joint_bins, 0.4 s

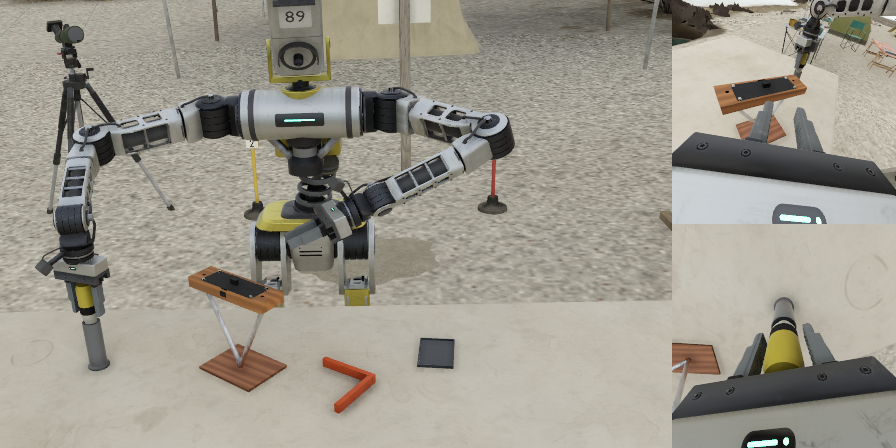R joints 78 66 -94 78 -91 75 31, 460 -448 146, 0 0 -100, -33 -95 0, 52. L joints 89 50 -116 124 -57 -6 -49, 395 -1 270, 30 -90 -31, -95 -31 -1, 30. Torso joints 468. Base. Camera 1914 204 922, -92 -7 -38, -5 100 -4

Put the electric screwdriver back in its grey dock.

150 136 140 139 130 161 130 120 128 128 128 128 128 128 128 70 128 128 128 128
